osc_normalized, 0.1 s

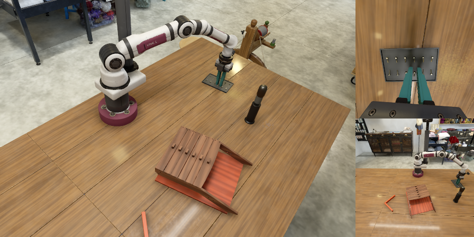R 210 509 15, 0 0 -100, 100 4 0, 11. Camera 682 -484 829, -41 56 -72, 75 65 8

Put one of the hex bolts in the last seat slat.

[0.000, 0.000, 0.000, 0.000, 0.000, 0.000, 1.00]
